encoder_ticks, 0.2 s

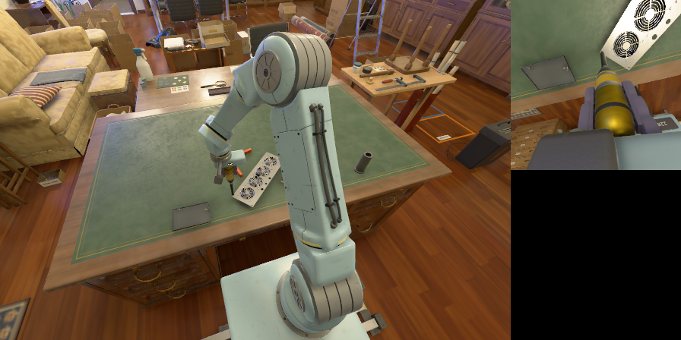R joints 2 33 24 115 -34 42 32, 501 124 943, 2 -2 -100, -8 -100 2, 33. Torso joints 539. Base. Camera 14 161 1523, 62 -20 -76, -30 -95 0
2067,2420,2318,3355,1656,2521,2407,33,539,0,0,2048

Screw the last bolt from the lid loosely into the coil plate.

2076,2403,2328,3349,1663,2547,2386,0,540,0,0,2048
